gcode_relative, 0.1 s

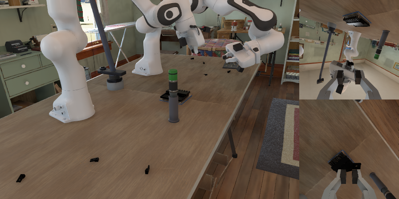R 481 34 1004, 26 17 -95, 73 -68 8, 11. L 609 150 946, -81 -53 -27, 59 -77 -24, 21. Camera 875 -1063 1251, -47 79 -39, 87 49 -6

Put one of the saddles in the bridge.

T1 G91 G1 X-4.4 Y-5.4 Z-1.2 A-1.4 B-0.2 C4.0 S8.1
T2 G91 G1 X3.8 Y13.8 Z-2.3 A3.3 B-0.8 C1.5 S21.0
